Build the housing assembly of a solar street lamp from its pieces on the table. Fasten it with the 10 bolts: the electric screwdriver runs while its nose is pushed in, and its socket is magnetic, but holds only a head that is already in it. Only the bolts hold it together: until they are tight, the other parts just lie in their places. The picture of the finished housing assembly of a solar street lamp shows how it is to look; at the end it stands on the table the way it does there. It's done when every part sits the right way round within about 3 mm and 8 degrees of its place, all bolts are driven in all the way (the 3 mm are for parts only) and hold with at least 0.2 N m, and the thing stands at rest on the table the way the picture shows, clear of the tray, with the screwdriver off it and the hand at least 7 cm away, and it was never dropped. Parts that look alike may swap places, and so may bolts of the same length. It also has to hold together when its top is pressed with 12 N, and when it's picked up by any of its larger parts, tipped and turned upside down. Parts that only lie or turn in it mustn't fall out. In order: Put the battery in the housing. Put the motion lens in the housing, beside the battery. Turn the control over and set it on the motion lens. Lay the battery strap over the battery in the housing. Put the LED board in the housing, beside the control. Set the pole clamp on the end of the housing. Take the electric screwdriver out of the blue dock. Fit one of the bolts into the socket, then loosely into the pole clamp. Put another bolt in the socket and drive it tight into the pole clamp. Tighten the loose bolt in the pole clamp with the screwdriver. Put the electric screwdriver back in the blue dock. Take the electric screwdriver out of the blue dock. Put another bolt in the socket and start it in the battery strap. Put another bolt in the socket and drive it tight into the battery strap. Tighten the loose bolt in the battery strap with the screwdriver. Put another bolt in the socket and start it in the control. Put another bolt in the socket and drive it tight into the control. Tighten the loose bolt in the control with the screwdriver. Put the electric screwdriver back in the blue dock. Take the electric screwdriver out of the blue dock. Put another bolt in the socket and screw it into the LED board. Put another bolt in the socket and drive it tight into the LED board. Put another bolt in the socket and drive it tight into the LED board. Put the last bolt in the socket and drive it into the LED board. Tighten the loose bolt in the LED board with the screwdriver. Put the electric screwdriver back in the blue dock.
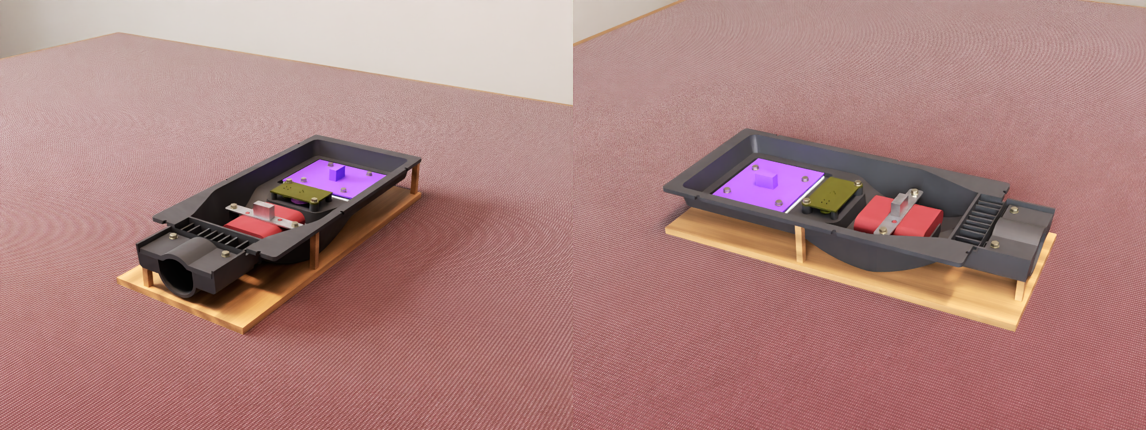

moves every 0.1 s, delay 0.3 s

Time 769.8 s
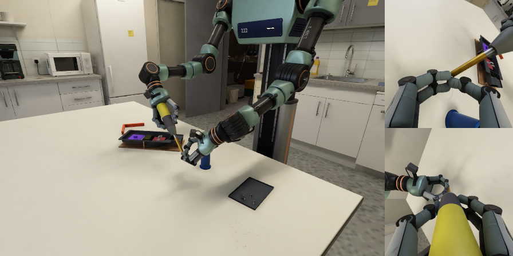C520 R478566443534575443416551518028t500478645i512524646m488521646e515515529 L489591430430561536503452588000t500505629i512495630m488496630e591522452

R501498501511519487500
R501497500511520487500
R501497500511520487500
R501498500512520486500
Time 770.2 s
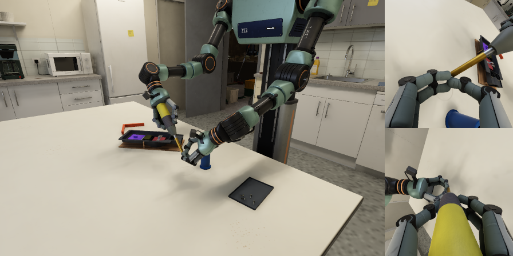C520 R478566443534575444421555526028t500478645i512524646m488521646e514514529 L489591430430561536503452588000t500505629i512495630m488496630e591522452

R502498500512520486500
R502498500512520486500
R502498500511520487500
R501498500511520487500
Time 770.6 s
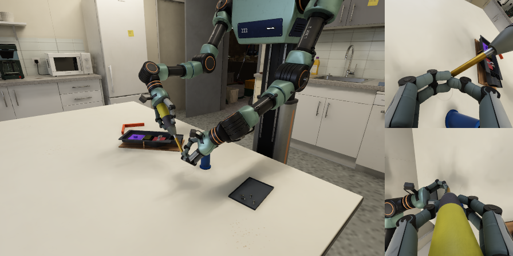C520 R477566443534578447447562558028t500478645i512524646m488521646e514514528 L489591430430561536503452588000t500505628i512495630m488496630e591522452

R501498500511519487500
R501498501510517488500
R501498501507512492500 L500498501
hold
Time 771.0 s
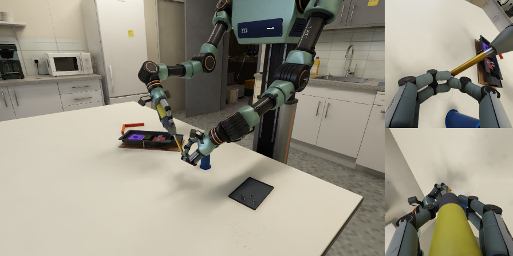C520 R477566443535579450479559578028t500478645i512524646m488521646e514513528 L489591430430561536503452588000t500505628i512495630m488496630e591522452

R501498501497494504500
R501498501492485510500
R501498502489480514500
R501498502488479515500
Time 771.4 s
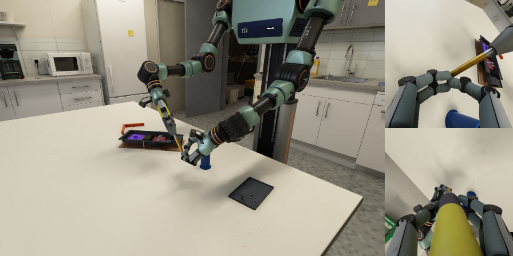C520 R477566443536580452500552586028t500478645i512524646m488521646e513513528 L489591430430561536503452588000t500505629i512495630m488496630e591522452

R502499502487478515500
R502499501488480514500
R501499501493487509500m500483494
hold
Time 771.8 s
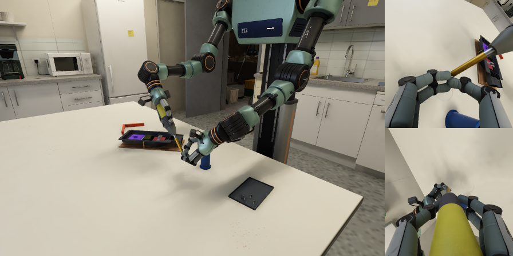C520 R477566443535579449471560574028t500478645i512524646m488521646e514513528 L489591430430561536503452588000t500505628i512495630m488496630e591522452

hold
hold
hold
hold
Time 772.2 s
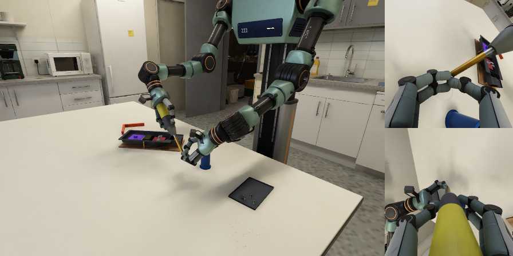C520 R477566442534578448450562560028t500478645i512524646m488521646e514514528 L489591430430561536503452588000t500505628i512495630m488496630e591522452

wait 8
L501499501i500501499
Lt500502500i500498500m500498500
Lt500505501i500495501m500495501
Lt500506501i500495501m500494501
Lt500506501i500495500
L501499501
